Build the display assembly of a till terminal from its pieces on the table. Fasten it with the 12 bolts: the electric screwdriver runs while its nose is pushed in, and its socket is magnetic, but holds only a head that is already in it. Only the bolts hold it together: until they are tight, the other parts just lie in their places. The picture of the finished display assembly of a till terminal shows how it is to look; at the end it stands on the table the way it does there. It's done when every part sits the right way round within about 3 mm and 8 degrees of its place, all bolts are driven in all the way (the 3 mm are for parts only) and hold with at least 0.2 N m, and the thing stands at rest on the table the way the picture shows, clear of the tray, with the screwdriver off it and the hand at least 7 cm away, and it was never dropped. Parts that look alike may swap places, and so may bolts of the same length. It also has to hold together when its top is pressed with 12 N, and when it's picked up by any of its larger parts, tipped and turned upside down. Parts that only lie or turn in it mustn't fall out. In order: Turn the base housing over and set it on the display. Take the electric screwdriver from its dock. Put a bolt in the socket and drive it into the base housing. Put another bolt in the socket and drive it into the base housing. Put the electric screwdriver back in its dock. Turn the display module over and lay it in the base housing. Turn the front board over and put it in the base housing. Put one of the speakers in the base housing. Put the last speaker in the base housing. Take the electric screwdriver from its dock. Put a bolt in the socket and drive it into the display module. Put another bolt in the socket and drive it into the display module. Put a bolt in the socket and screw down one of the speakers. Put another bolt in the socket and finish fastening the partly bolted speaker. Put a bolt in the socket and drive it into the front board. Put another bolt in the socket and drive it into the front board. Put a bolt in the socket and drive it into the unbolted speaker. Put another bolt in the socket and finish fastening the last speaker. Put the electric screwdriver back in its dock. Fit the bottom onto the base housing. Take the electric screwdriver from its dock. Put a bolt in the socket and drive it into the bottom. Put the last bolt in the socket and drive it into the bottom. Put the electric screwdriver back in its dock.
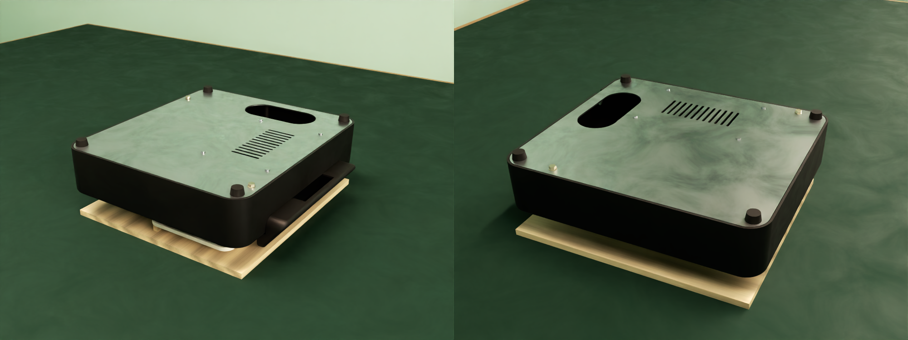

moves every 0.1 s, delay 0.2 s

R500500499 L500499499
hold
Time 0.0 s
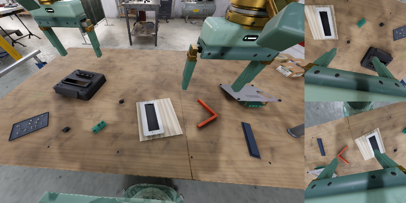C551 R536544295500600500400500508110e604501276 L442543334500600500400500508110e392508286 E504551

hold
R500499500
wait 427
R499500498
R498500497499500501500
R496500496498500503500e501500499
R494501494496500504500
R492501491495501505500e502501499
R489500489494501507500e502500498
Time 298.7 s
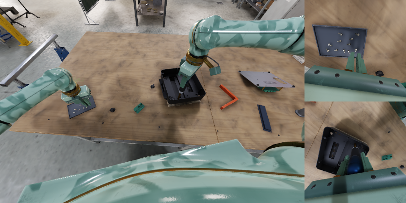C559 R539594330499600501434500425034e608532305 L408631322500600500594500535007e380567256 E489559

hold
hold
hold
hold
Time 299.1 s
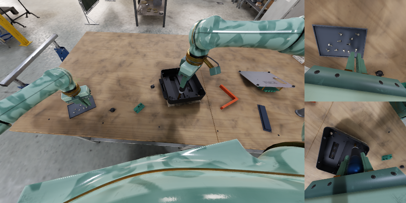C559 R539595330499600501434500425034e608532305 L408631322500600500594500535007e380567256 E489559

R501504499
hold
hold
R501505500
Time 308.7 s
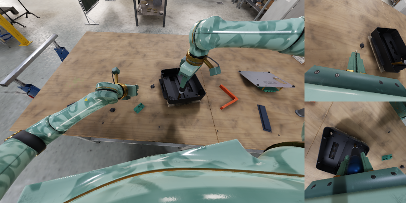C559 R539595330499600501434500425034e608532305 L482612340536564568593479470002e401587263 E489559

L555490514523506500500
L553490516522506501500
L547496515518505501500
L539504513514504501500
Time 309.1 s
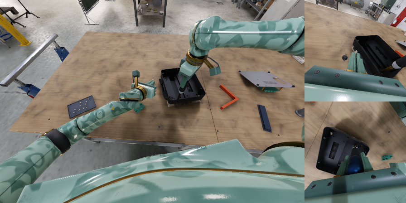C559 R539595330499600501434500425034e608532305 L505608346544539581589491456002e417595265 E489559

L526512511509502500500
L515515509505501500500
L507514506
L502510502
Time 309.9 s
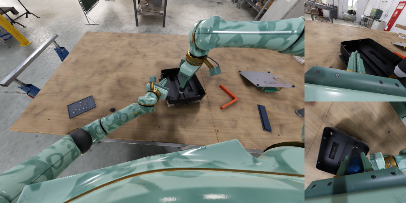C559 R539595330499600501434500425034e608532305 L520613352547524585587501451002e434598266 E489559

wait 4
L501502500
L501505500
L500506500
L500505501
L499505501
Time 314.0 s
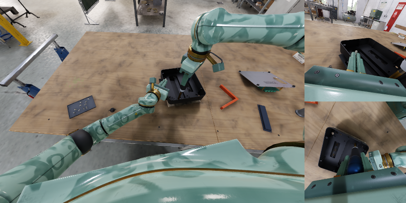C559 R540589329499600501434500425034e608530304 L521614352548523585587501451002e434599265 E489559

R486464507 L488487489
R478469511 L482489485500499500500
R468477515 L475498484500497500500
R460483517 L471507485500496500500
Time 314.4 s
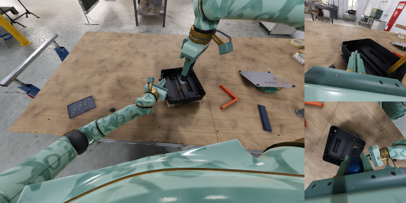C559 R536575331499600500434500425034e605522305 L517610349547524585587501451002e430599265 E489559

R455486520500500500500 L474513491500496500500
R455487523 L481514498500496500500
R460492521 L491510504
R468498518 L499504506
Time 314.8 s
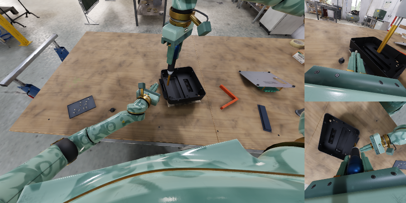C559 R519568340500600499433499425034e589516312 L507614344543525587590501456002e422601258 E489559

R477504512 L502501505500499500500
R485508506 L502500502
R493508502
R498506500
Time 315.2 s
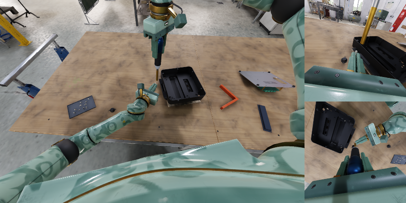C559 R506568346499600500433499425034e574515316 L506616346541525588591500458002e423602257 E489559

hold
R501500500
hold
hold
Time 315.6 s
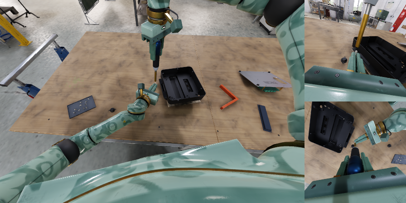C559 R505571347499600500434499425034e572517317 L506616346541525588591501458002e423602257 E489559

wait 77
R500499499
R500501499
R500503498
R500504498
R501505499
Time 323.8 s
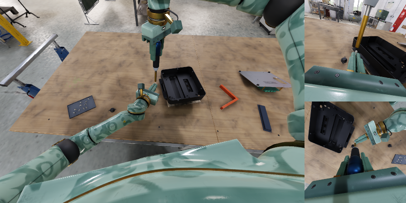C559 R505571347499600500433500425034e572517317 L506616346541525588591501458002e423602257 E489559

R501504499
hold
hold
R500499499
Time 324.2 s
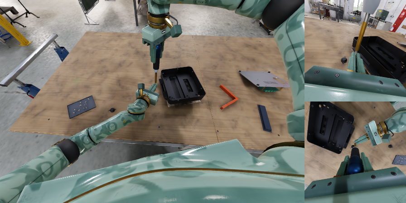C559 R506574347499600500434500425034e573519317 L506616346541525588591501458002e423602257 E489559

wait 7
R499499498500499500500
R499500498500488500500
R500500499500475500500
R500500500500467500500
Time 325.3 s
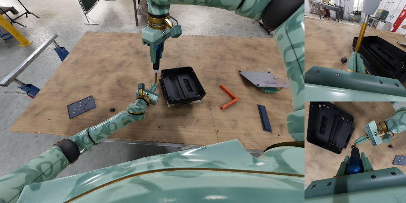C559 R505574346499600500434499425034e573519318 L506616346541525588591501458002e423602257 E489559

R500500500500465500500
R500500500500465500500
R500501500500465500500
R499501500500465500500
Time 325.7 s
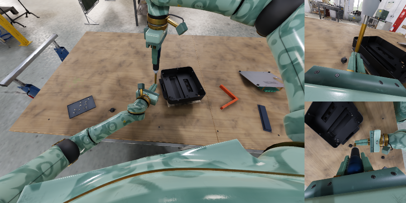C559 R505574346499600499472499404034e572523318 L506616346541525588591501458002e423602257 E489559

R499500498501465500500
R499500498501466500500
R501500499500466501500
R501500499500465501500
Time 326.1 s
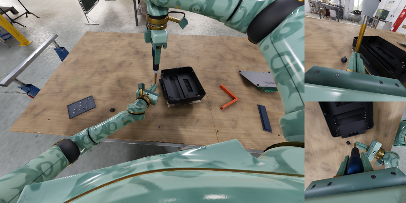C559 R505575346500600499523499403034e572528319 L506616346540525588591501458001e423602257 E489559

R500500499500465500500
R500500500500465500500
R499500500500466500500
R500500500500477500500
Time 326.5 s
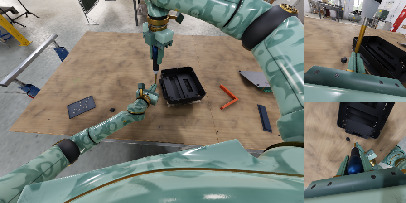C559 R505575346500600499568499427034e571533319 L506616346541525588591501458002e423602257 E489559

R500500499501491500500
hold
hold
R500500500500500500500e501495500
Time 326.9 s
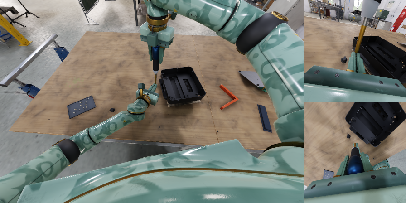C559 R505575346500600498589499454034e571536320 L506616346540525588591500458002e423602257 E489559

hold
R500499500
hold
hold
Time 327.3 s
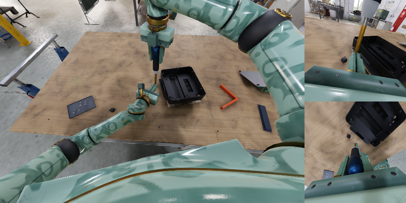C559 R505575346500600498589499454034e571534320 L506616346541525588591500458002e423602257 E489559

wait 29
L500499499501500500514
L500499499501500500508
hold
hold
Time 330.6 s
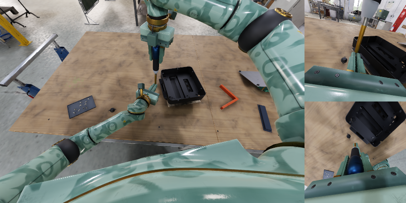C559 R505575346500600498589499454034e571534320 L506616346541525588591501458015e423602257 E489559

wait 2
R500498499
R500495499
R501492499
R503487501
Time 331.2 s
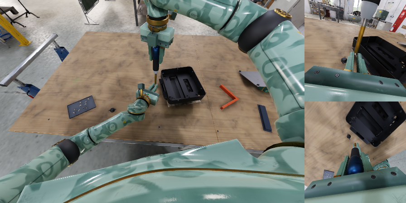C559 R505575346500600498589499454034e571534320 L506616346541524588591501458010e423602257 E489559

R509484506 L500499498500500500503
R517486514 L498497495500500500503
R526491521 L496495490500500500490
R533497525 L494491482
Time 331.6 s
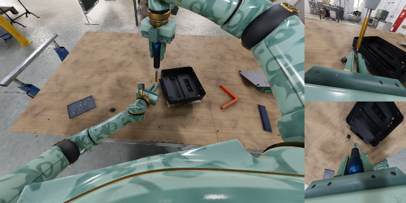C559 R507571347500600498589499454034e572531319 L506616346541524588591501458010e423602257 E489559

R538501527 L492489475
R538501530 L490488475
R537501531501500500500 L490490479
R535502530 L493494487500500500500
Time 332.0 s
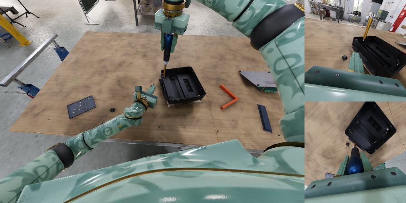C559 R520570357500600498589499454034e578532318 L503613339541524588591501458000e419603253 E489559

R533506527 L497498494
R528514521 L499499498
R520521515
R510525508
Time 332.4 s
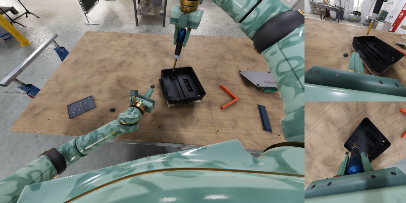C559 R535571370499600498589500454034e581534317 L500610333541525588591501458000e415603249 E489559

R503524502
R500518500
R500510499
R499503499
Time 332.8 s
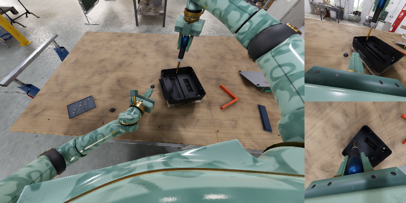C559 R541582374499600499589500454034e582541317 L500610333541525588591501458000e414603249 E489559

hold
hold
hold
hold
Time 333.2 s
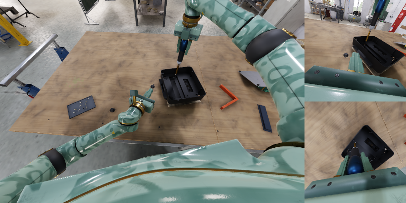C559 R541585374500600499589500454034e582543317 L500610333541525588591501458000e414603249 E489559

hold
hold
hold
hold
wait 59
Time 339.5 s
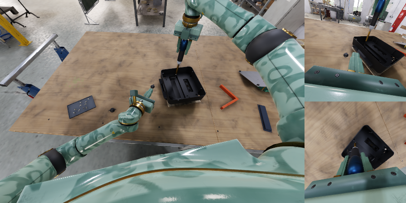C559 R541585374500600499589500454034e582543317 L500610333541525588591501458000e414603249 E489559

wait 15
R500499499
R501501498
R501502497
R503503497500500501500
R502504498
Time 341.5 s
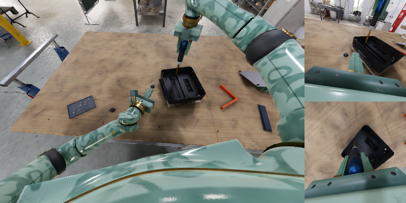C559 R541585374500600499589500454034e582543317 L500610333541525588591501458000e414603249 E489559

R501505499
R499505500
R499504500
R500504499
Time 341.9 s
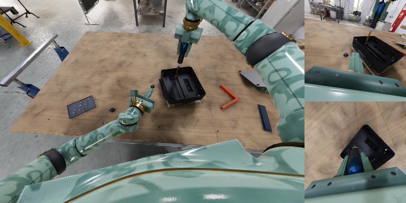C559 R542588374499600499589501454034e584545316 L500610333541525588591501458000e414603249 E489559

R500504499
R501505500
R500505500
R500504499
